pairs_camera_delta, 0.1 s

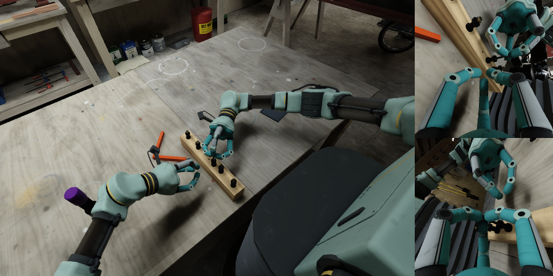R 16 59 645, -33 82 -47, 9 53 85, 5, tips 0 -11 132, 9 5 132, -10 4 132. L -42 105 644, 69 -10 71, 38 -79 -48, 12, tips 0 14 146, 12 -7 146, -12 -7 146. Base. Camera 661, -5 -62 -78

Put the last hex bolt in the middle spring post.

R: position x=+2 y=+3 z=+5 rotation rx=+0.0 ry=-0.7 rz=+0.6 grip=-5 thumb thumb_x=+0 thumb_y=+4 thumb_z=-3 index index_x=-3 index_y=-4 index_z=-3 middle middle_x=+2 middle_y=-3 middle_z=-2 | L: position x=+0 y=+0 z=+0 rotation rx=+0.0 ry=-0.1 rz=+0.1 grip=+1 index index_x=+0 index_y=+0 index_z=+0 middle middle_x=+0 middle_y=+0 middle_z=+0 | base forward=+0 left=+0 turn_left=+0.0
